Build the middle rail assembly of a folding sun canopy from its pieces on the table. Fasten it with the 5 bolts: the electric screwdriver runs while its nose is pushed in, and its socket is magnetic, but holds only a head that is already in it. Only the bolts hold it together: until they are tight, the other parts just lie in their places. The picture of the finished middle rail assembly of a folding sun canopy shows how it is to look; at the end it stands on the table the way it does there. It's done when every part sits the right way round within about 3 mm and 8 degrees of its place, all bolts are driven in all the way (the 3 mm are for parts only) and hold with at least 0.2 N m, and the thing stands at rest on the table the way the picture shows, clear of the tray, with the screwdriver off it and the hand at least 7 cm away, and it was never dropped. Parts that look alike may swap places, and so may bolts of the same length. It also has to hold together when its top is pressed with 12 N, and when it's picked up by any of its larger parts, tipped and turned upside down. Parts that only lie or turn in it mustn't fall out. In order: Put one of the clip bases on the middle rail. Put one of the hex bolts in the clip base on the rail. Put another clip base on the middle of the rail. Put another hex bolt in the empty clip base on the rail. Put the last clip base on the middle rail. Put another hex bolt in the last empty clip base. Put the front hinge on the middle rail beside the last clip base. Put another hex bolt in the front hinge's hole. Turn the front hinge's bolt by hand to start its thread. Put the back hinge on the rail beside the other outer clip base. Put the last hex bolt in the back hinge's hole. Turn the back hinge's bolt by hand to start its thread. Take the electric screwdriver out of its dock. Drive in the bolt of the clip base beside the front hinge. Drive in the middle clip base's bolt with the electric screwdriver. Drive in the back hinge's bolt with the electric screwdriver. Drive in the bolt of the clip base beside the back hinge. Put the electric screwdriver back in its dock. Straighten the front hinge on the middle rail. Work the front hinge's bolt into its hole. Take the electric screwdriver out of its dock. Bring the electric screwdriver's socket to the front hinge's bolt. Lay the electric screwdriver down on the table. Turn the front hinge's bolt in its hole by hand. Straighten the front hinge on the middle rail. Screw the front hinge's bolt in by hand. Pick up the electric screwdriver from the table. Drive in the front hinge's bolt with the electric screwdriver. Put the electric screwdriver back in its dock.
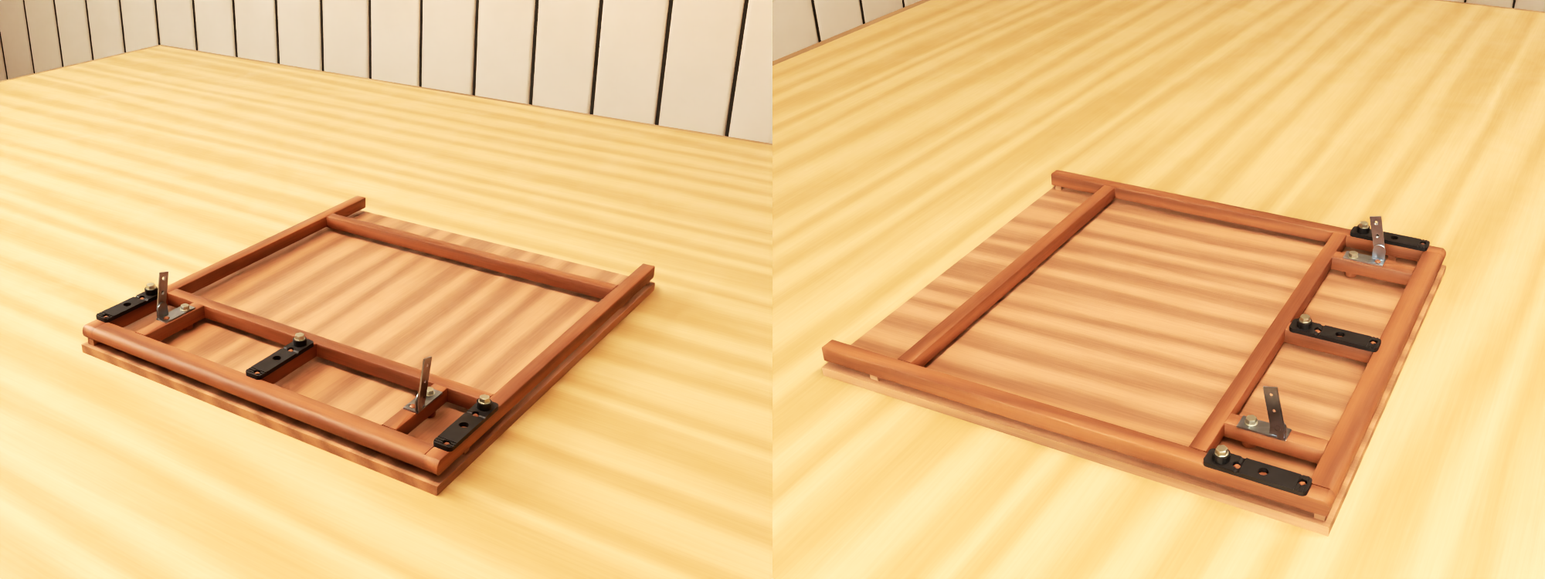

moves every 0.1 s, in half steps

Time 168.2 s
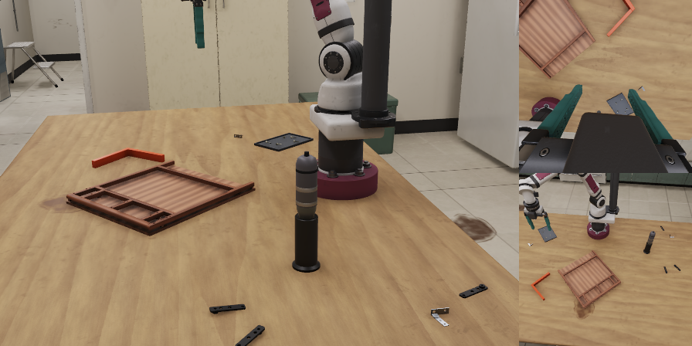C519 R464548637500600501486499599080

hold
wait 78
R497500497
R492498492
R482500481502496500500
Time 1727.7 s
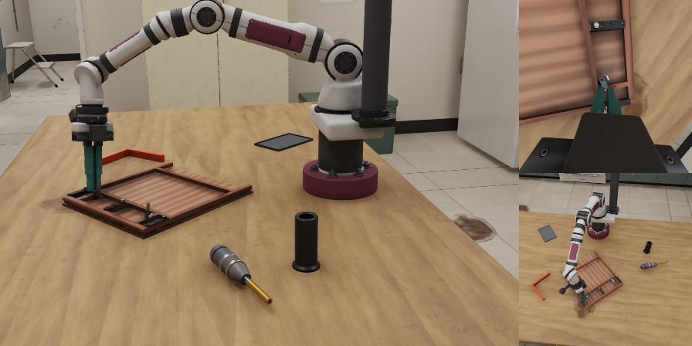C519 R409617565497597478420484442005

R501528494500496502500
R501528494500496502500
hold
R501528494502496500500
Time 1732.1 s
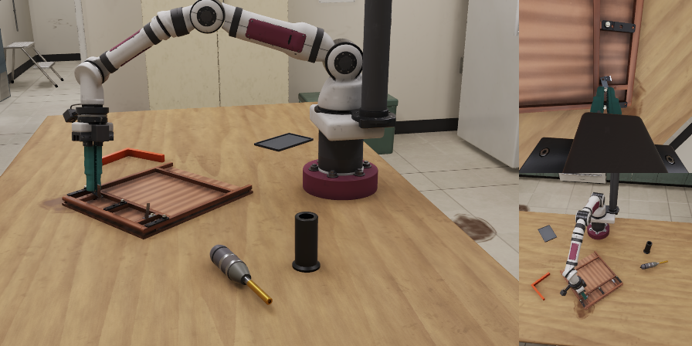C519 R409617565496597477431481430005

R503528495500496500500
R503528495500496500500
hold
R503528495502496500500
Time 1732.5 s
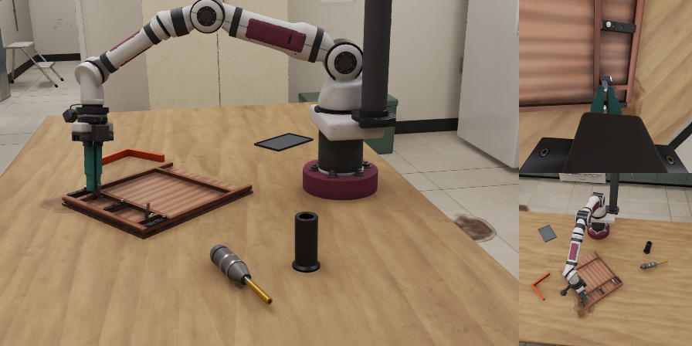C519 R409617565496597477432481429005

hold
R503528495500496500500
hold
hold
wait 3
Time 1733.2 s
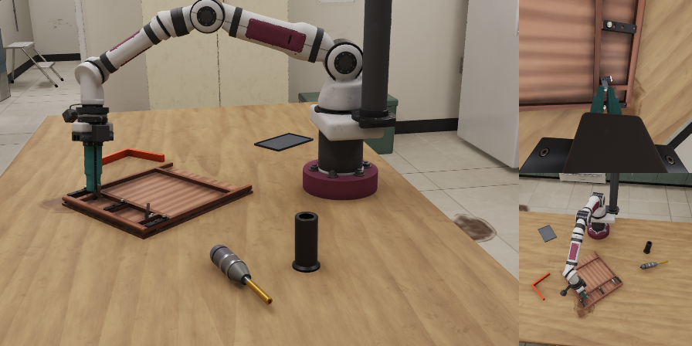C519 R408617565496597477433480428005

hold
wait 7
R503526495502498498509
R503518497
R504510499500506498500
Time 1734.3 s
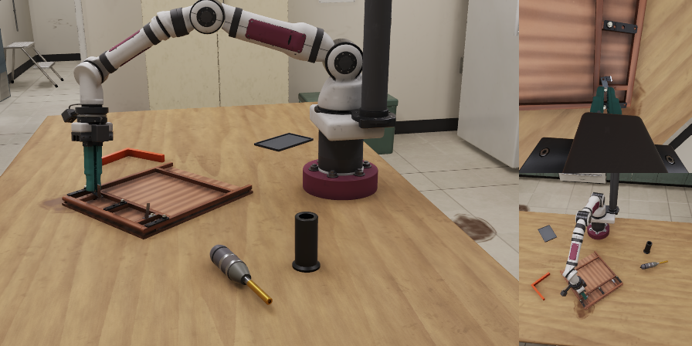C519 R408617565497597478433481428005

R504510499498534491500
R504510499498564483500
R506508499499578479500
R506508499499582479500
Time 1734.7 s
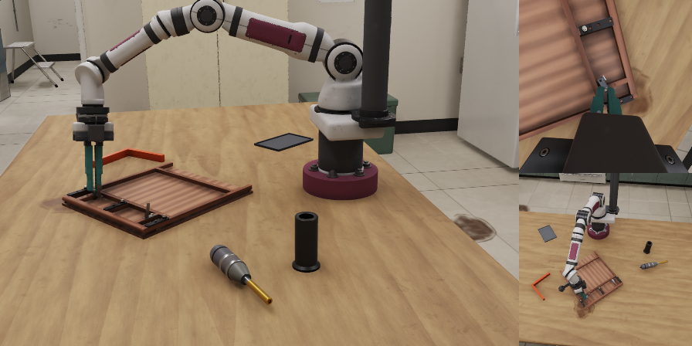C519 R409617565496597478407488464006

R506508499499582479509
R505508497497582479500
R505508497497582479500
R505508497498574481500
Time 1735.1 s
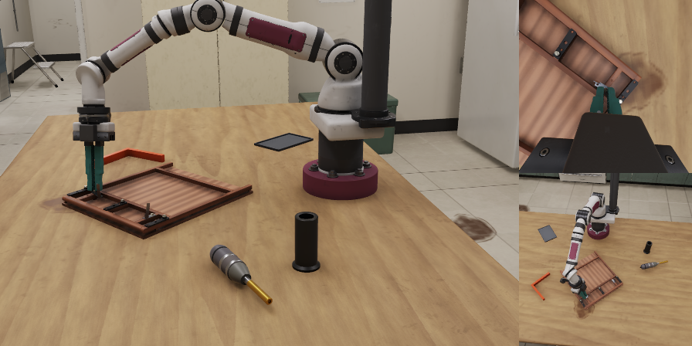C519 R410617565496597477402501521006

R505508497499546487500
hold
hold
hold
R502508498500500498490
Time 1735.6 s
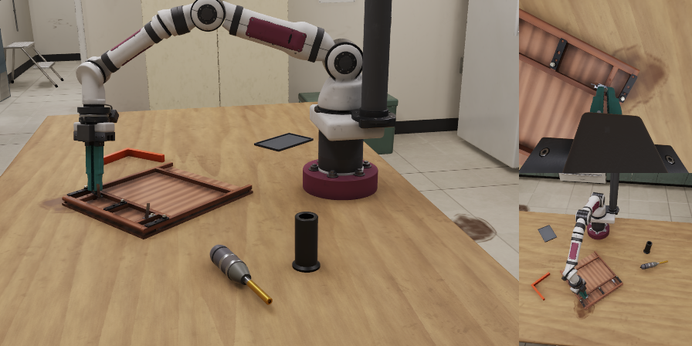C519 R410617565496597478406504534006

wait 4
R502510498
R503514497
R503516497
R503520497
R501522494
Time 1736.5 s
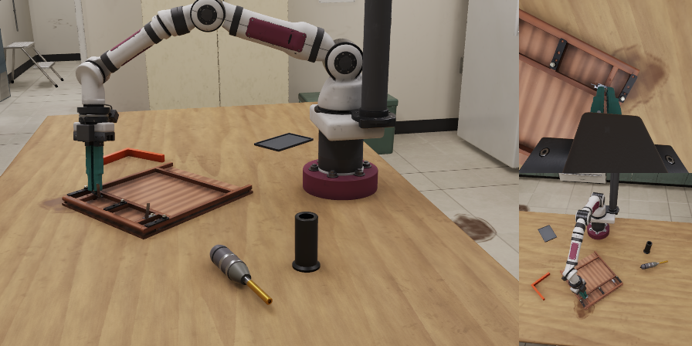C519 R410617565497597478406505534005

R501526494
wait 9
R502528492500498500500
hold
R502528492500496500500
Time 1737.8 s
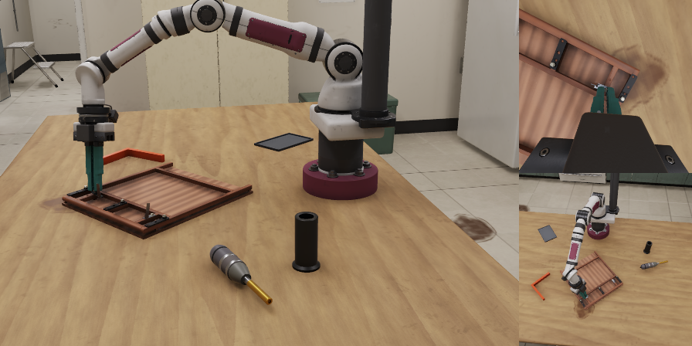C519 R410617565497597478406505534005

hold
R501528494500496500500
hold
R501528494500496500500
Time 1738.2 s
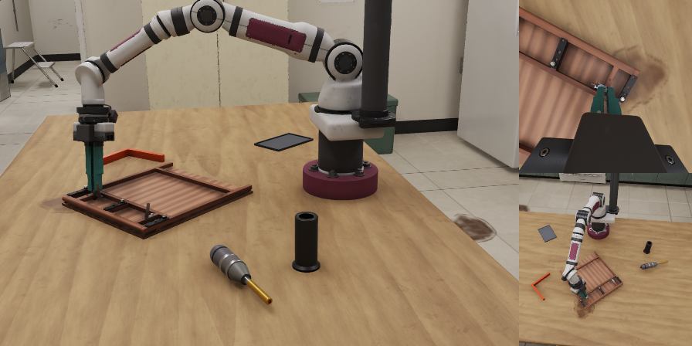C519 R410617565497597477406505533005

hold
R501528494502496500500
hold
R501528494500496502500
